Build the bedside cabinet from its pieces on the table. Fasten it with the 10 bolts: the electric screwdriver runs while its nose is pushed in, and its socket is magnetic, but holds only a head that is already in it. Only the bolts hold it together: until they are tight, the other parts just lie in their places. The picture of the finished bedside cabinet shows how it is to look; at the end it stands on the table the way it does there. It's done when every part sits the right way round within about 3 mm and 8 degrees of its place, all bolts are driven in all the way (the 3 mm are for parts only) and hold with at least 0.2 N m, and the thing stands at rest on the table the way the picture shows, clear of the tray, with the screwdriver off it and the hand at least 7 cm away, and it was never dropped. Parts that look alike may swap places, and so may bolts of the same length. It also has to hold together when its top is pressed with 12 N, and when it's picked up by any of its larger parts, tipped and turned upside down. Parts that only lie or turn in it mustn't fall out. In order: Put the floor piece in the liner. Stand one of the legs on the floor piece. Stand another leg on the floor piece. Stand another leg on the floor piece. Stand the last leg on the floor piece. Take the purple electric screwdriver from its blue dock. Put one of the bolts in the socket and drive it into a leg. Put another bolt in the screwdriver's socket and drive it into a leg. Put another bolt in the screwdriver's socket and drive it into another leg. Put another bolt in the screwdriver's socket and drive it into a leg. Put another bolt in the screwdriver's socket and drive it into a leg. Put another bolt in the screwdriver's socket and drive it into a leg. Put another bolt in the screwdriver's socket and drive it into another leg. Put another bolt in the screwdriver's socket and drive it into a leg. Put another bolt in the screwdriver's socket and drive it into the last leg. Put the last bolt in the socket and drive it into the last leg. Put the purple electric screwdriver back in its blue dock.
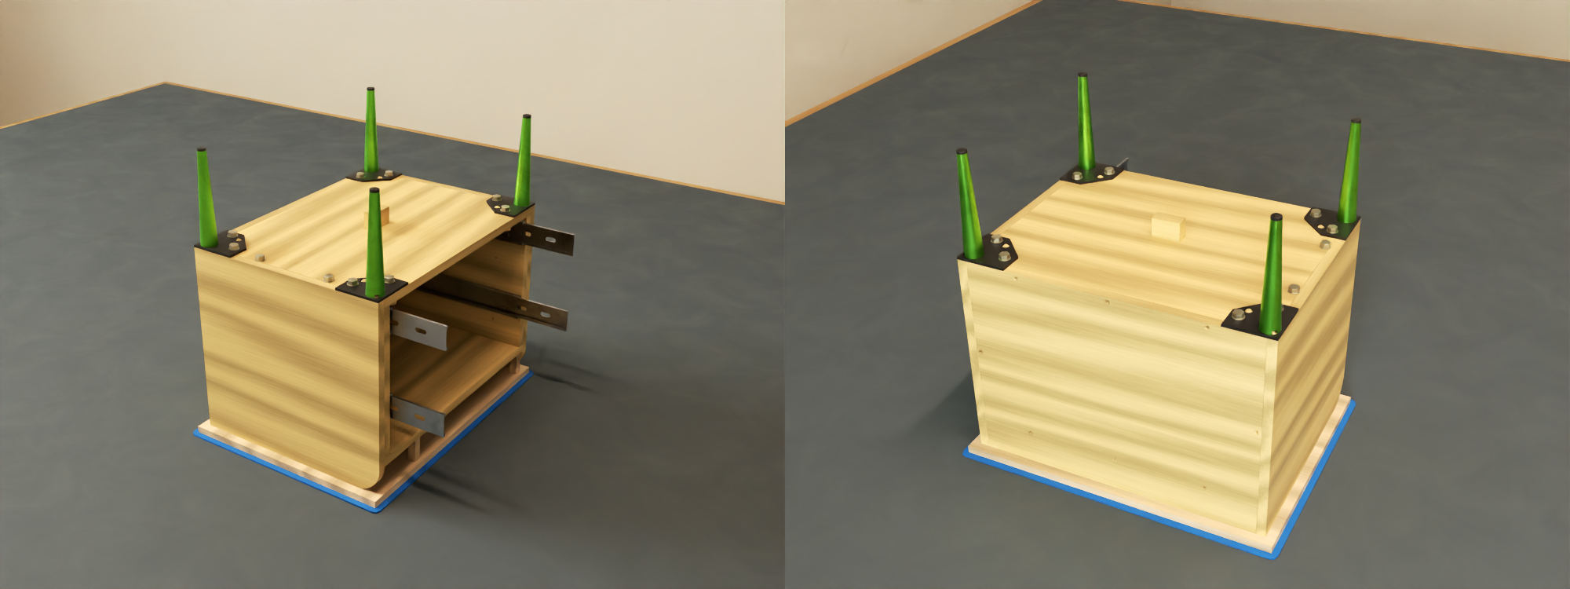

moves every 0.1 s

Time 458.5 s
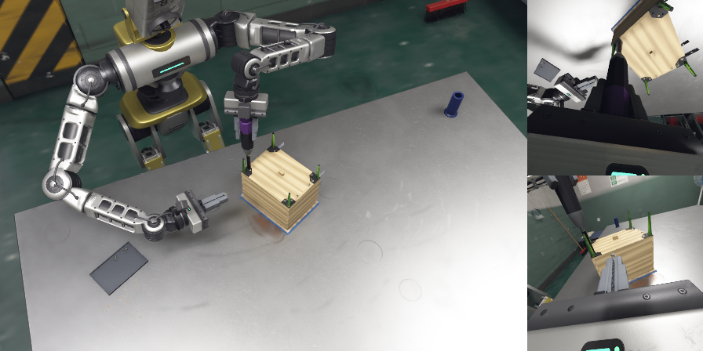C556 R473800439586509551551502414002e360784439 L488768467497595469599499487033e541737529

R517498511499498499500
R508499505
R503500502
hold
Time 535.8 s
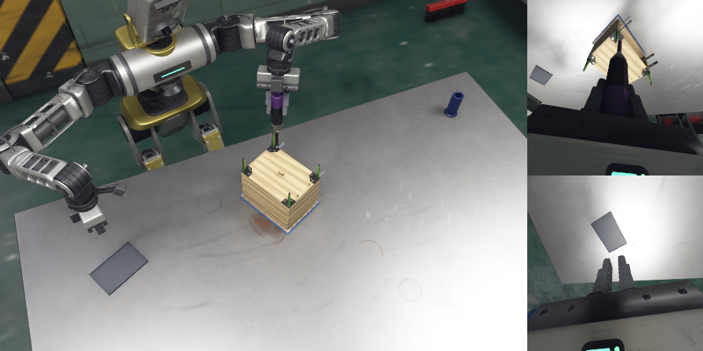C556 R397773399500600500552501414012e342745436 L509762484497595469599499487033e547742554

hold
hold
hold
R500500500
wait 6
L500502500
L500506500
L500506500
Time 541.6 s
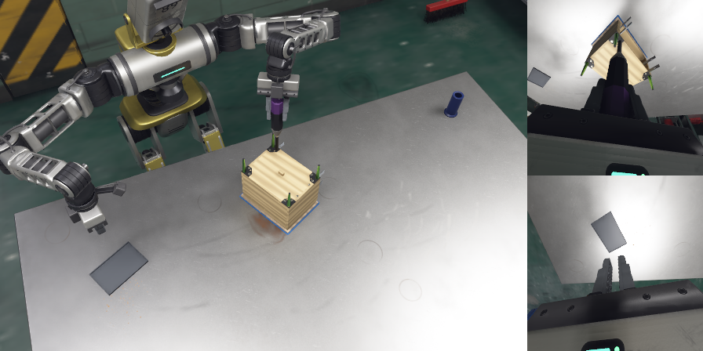C556 R397773399500600500552501414012e342745436 L509768484497595469599499487033e547745556

hold
hold
L500503500
hold
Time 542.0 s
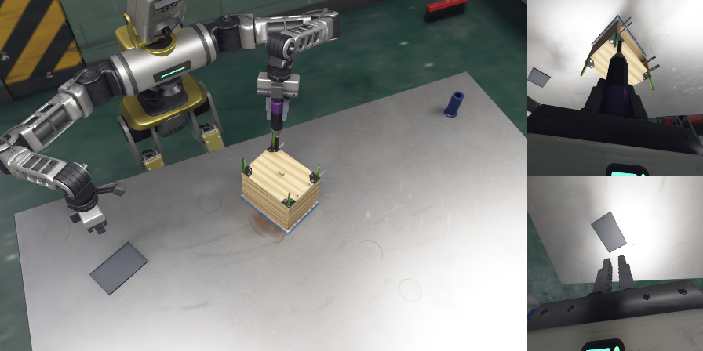C556 R397773399500600500552501414012e342745436 L509768484497595469599499487033e547745556

hold
hold
hold
hold
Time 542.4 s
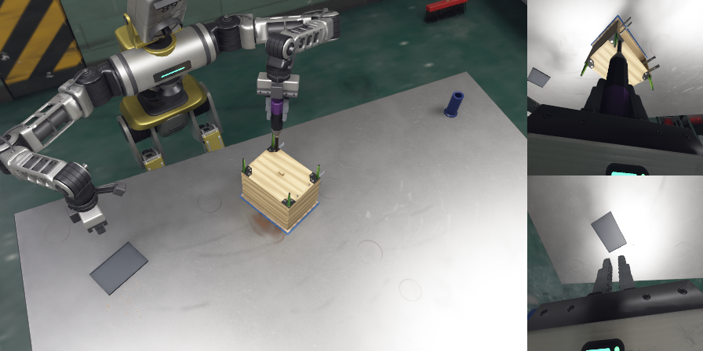C556 R397773399500600500552501414012e342745436 L509768484497595469599499487033e547745556

hold
hold
hold
L501503501
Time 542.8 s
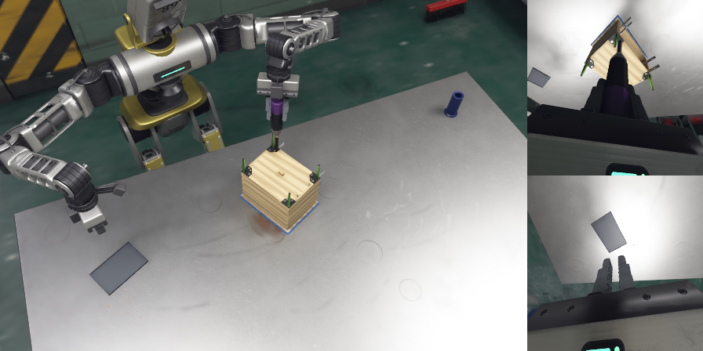C556 R397773399500600500552501414012e342745436 L509768484497595469599499487033e547745556

hold
hold
L500503500
hold
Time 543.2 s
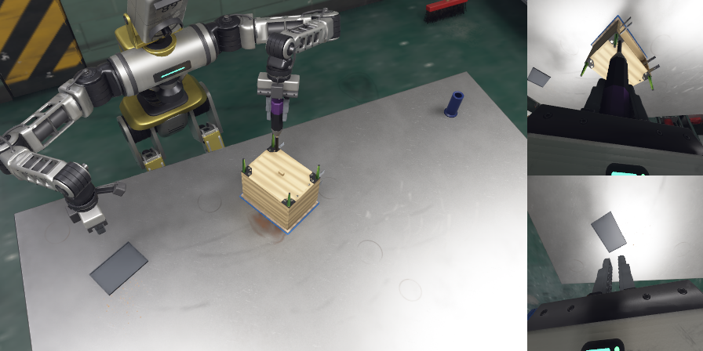C556 R397773399500600500552501414012e342745436 L509768484497595469599499487033e547745557

hold
hold
hold
hold
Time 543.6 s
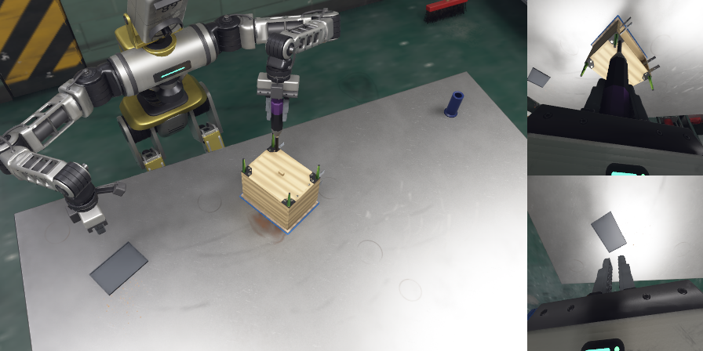C556 R397773399500600500552501414012e342745436 L509769484497595469599499487033e547745557

Le498550469
Re500498500
Le498528483
hold
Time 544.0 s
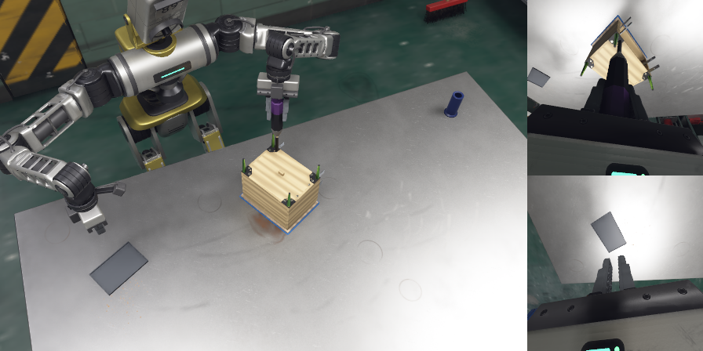C556 R397773398500600500552500415012e342744436 L509768484497595469599499488033e547757549

hold
L500503500
hold
hold
